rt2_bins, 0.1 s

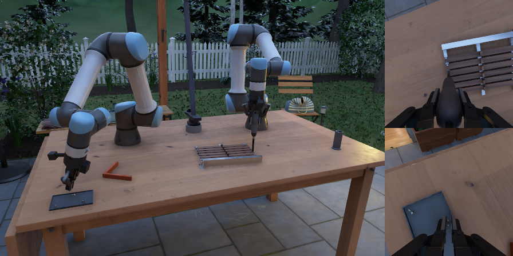R 576 -694 55, -23 -26 -94, -90 43 10, 8. L 435 174 189, 3 -1 -100, -33 -94 0, 34. Camera 1639 -570 612, -90 31 -32, 32 95 1

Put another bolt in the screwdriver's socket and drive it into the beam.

0 128 128 128 128 128 128 226 128 127 128 128 128 128 182
